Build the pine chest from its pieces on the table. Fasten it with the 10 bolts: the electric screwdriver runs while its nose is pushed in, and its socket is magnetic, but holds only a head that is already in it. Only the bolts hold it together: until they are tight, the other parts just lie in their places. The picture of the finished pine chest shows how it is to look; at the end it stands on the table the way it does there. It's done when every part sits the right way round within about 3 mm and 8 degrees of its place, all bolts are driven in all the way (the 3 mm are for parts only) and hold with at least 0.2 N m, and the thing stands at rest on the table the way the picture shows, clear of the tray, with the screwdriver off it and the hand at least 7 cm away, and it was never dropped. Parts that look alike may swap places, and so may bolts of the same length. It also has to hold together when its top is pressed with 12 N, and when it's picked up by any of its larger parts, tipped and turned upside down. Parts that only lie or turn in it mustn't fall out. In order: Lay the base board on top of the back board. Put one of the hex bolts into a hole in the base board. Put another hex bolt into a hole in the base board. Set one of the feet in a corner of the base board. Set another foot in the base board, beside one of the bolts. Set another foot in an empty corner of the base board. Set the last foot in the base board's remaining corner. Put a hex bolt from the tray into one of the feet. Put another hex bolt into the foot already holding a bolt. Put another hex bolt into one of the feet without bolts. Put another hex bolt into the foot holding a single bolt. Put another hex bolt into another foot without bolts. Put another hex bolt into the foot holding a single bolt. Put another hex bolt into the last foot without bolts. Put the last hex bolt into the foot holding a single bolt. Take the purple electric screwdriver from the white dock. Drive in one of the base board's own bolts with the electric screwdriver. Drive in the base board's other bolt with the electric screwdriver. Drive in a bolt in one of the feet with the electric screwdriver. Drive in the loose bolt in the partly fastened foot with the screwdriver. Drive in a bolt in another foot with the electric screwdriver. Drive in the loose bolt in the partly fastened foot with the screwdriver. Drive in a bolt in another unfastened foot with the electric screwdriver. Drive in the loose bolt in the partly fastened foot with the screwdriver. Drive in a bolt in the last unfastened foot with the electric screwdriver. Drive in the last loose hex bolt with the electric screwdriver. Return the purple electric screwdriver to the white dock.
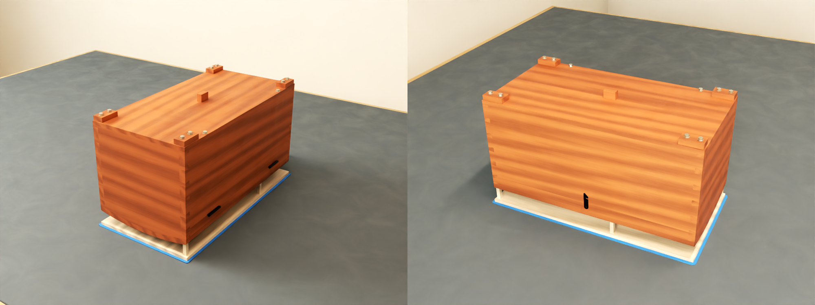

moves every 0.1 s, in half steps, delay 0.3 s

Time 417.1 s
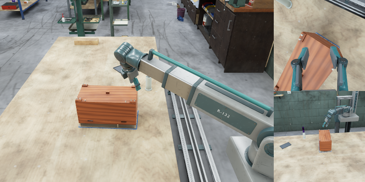C533 R497667523519593530550517415050e505619489

R545498639485528514500
R543500639487528514500
R546498641487526514500
R546494641487526514500
R546492641487526514500
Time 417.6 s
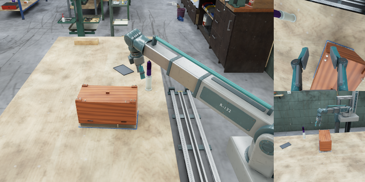C533 R506666549515597517530512405050e512615520

R541494640487524514500
R540496643488524516500
R539498641490522515500
R539498630489520513500
R535498609491516511500
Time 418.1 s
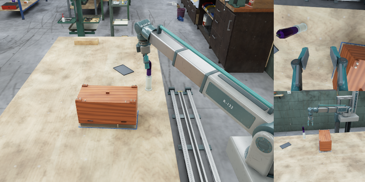C533 R515666576507600506512505401050e522613551

R525496576494512508500
R515496546
R509498524499504502500
hold
hold
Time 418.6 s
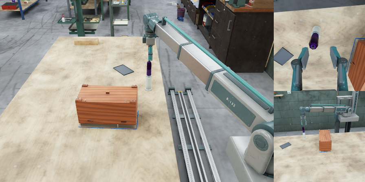C533 R522665599499600499499499400050e531612577

hold
hold
R500500500
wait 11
R498502501500498500500
R496506501500494500500
R490520501501486502500
R485534500501480502500
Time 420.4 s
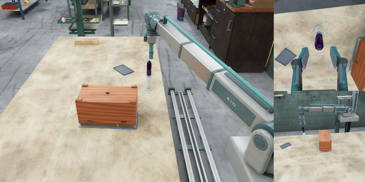C533 R523665602498600498497498400050e532612580

R485550500500478500500
R490564501500482500500
R495574504500488500500
R499580502
R501582502
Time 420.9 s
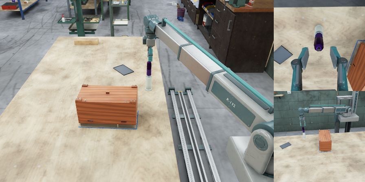C533 R521670603498600498507498400050e531615580

R501578504
R501568502
R501554502
R500538500
R500524500
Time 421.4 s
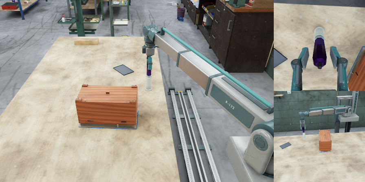C533 R520685603498600498511498401050e531628581

hold
hold
hold
R500500500500500500460
R500500500500500500460
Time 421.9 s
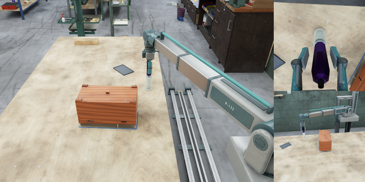C533 R520692603498600498511498401050e531635581

R500500500500500500460
R500500500500500500460
R500500500502500499471
hold
hold
hold
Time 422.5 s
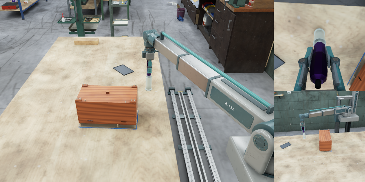C533 R520692603498600498511498401028e531635581

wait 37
R501496502
R499488502
R499468502
R499446502
R499422498
R499408496
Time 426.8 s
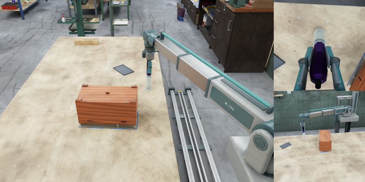C533 R520691603498600498511498401028e531635581

R500396494
R497392490
R491388476501502502500
R483388455503504503500
R473388433505506503500
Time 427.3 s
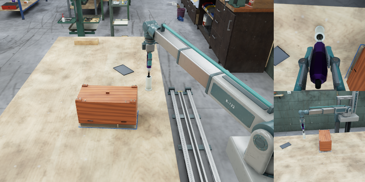C533 R520676603498600499511499401028e530623580

R465390419507506504500
R463390413507506504500
R464392410508506506500
R465404404507506504500
R462418394505506505500
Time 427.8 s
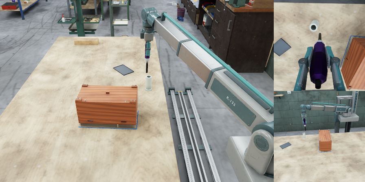C533 R517657595497600501509501400028e528604571

R459446383
R457472375500502500500
R456492367498500499500
R455504363496498499500
R455508363496498499500
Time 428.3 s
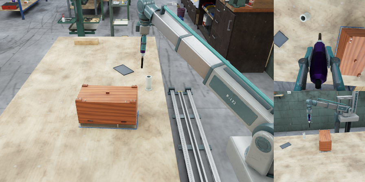C533 R508639573494600506505506400028e523589551

R452508366495498497500
R448508367495496497500
R446508368495496497500
R446508366495496497500
R447508361495496497500
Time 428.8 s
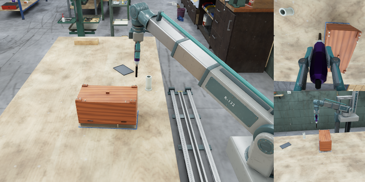C533 R499640547495600504506504400028e516590528

R448508361495494495500
R451508364495494495500
R458508381495494497500
R468510401497496497500
R479508431498496499500
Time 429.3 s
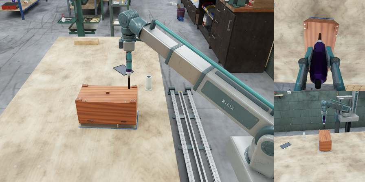C533 R489642521497600501509501400028e507592506

R486506458
hold
R498502492
R499500496
hold
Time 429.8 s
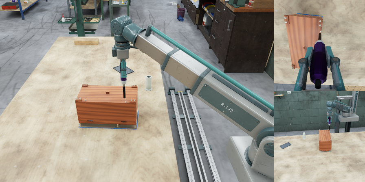C533 R483643506499600499512499401028e501594491

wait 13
R502500499
R504504501
R507508502
R509512504
R509514504
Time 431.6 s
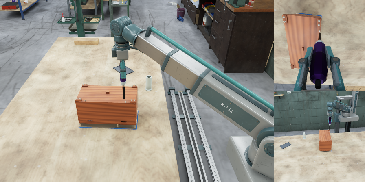C533 R483644505498600498512499401028e501594490

R507514502
R504510501
R502506501
hold
hold
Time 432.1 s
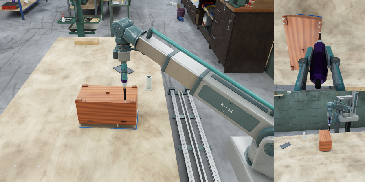C533 R485646506498600498512499401028e502596491

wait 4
R499500498
R499504498
R500508500
R500512500
R500514500
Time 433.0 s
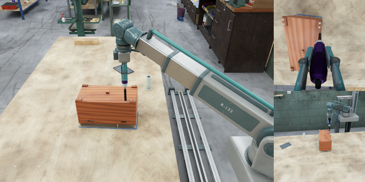C533 R485647506498600498512499401028e502597491

R500516500
R500518500
hold
R500510500
hold
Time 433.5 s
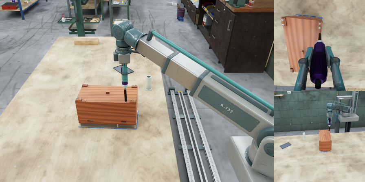C533 R485649506499600499512499401028e502598490

hold
R501508498
hold
hold
hold
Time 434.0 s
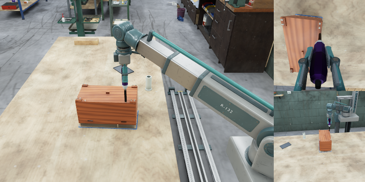C533 R485650506498600499512499401028e503599490

R500510500
hold
hold
hold
hold
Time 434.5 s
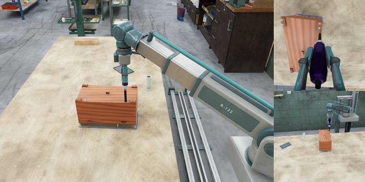C533 R485650506498600499512499401028e503599490

R499510498
hold
hold
hold
hold
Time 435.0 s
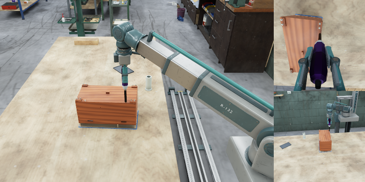C533 R485650506498600499512499401028e503600490

hold
hold
R502510499
hold
hold
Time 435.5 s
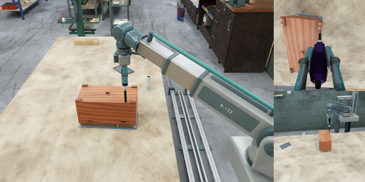C533 R485650506498600499512499401028e503600490

hold
hold
hold
hold
R499510498
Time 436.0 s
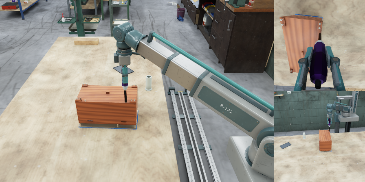C533 R485651506498600499512499401028e503600490

hold
hold
hold
R500508500
hold
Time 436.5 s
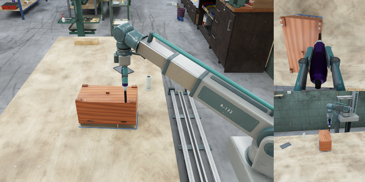C533 R485651506498600499512499401028e503600490

R500508500
R500510500
hold
hold
hold
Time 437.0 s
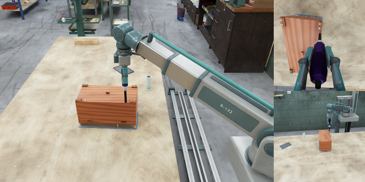C533 R485651506498600499512499401028e503600490

hold
hold
hold
hold
hold
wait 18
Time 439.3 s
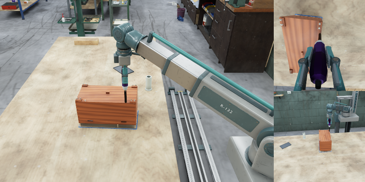C533 R485651506498600499512499401028e503601490

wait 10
R500508500
R500504500
R500496500
R498486501
R485478500
R471472502
R440468502
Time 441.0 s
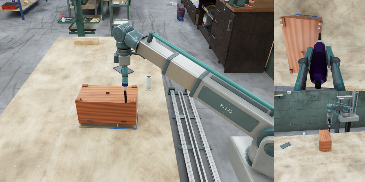C533 R485651506498600499512499401028e503600490

R411472502
R387482503500498500500
R371490505
R364492505
R362490505502500501500
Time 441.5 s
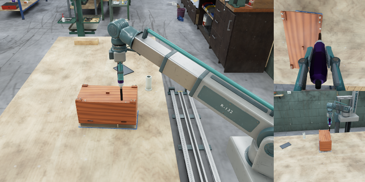C533 R478646506498600499512499401028e496596491

R360490504
R360490504
R373492505
R392496507
R423498507501502502500
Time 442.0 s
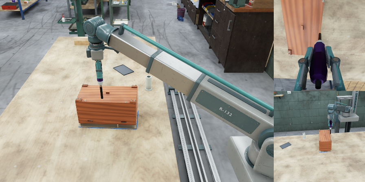C533 R453644507499600499512499401028e472594493

R454500505
R476500503
hold
hold
hold
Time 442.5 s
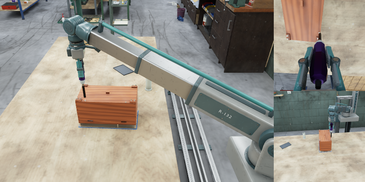C533 R433644508498600499512500401028e453593495

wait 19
R502500499
R504502499
R506504500
R511508501
R511512501
R511512501
